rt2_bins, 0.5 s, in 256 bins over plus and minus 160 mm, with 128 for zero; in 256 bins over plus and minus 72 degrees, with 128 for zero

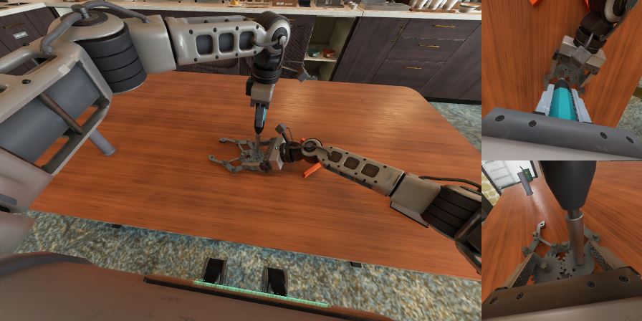R 494 26 793, 21 87 -45, 97 -24 0, 103. L 516 6 936, 1 0 -100, -99 13 -1, 30. Base. Head 8 52. Camera 112 10 1241, 61 8 -79, 14 -99 0

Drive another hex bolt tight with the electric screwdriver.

0 128 128 128 128 128 128 17 128 128 126 128 128 128 208 128 128 128 128 128
